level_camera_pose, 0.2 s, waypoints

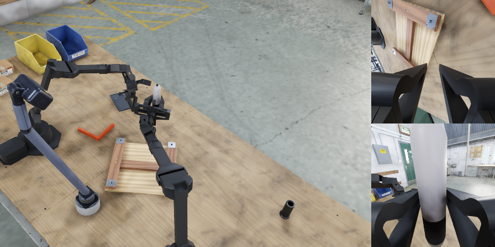R -23 990 1193, 16 0 99, 99 0 -16, 32. L -140 1191 1330, 25 79 -56, -22 61 76, 20. Camera 1339, 7 69 72, 99 -10 0
R494748548516500599599500484032 L465798582525579444478561576020

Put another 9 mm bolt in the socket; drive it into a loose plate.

R501754553516500599599500484021 L464803593521587455506544589020
